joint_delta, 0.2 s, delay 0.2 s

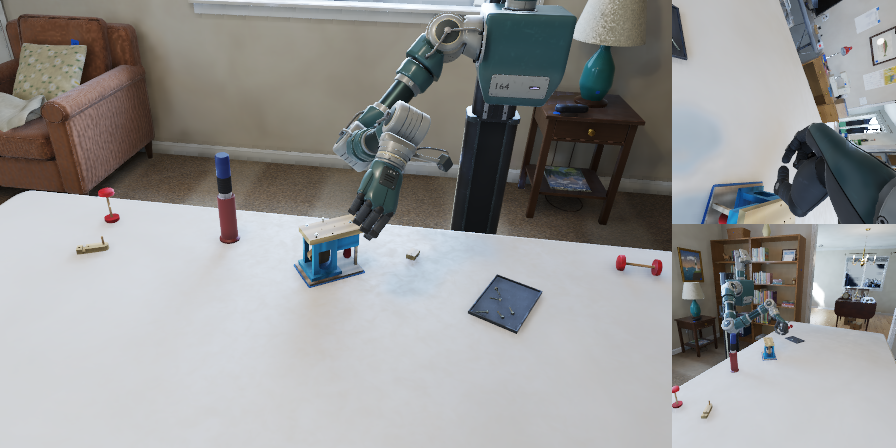R joints 29 35 -16 108 14 -92 2, 576 -305 126, 2 -45 -90, 99 10 -3, 0, tips 18 38 106, 19 57 108, 7 44 72, -10 41 65, -21 39 59. Torso joints 650. Base. Camera 1442 -235 662, -85 -12 -51, -15 99 1

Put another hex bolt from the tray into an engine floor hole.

R509492495482694574338500t499499500i500501500m500500502r500499501l500500500 B500500500
